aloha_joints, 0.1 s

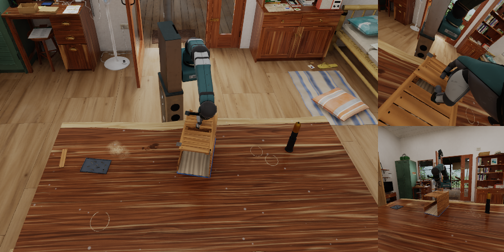R joints 101 62 45 111 -162, -67 -528 243, -18 9 -98, 43 90 0, 13, tips 17 26 107, 18 63 108, 6 45 63. Torso joints 666. Base. Camera -419 -1587 1282, 20 70 -69, 96 -27 1
[1.761, 1.086, 0.789, 1.940, -2.822, 0.13, 0.017, 0.026, 0.107, 0.018, 0.063, 0.108, 0.006, 0.045, 0.063, 0.666, 0.000, 0.000, 0.000]

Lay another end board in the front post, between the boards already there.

[1.762, 1.088, 0.789, 1.939, -2.823, 0.00, 0.017, 0.029, 0.105, 0.019, 0.056, 0.105, 0.006, 0.045, 0.063, 0.666, 0.000, 0.000, 0.000]
